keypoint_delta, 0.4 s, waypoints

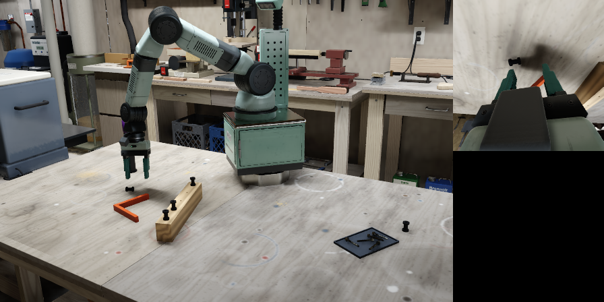R -336 563 1493, -1 99 -16, 100 0 -5, 56. Camera 627, -1 31 95, 100 3 0

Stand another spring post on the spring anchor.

R503498484509504506500504567
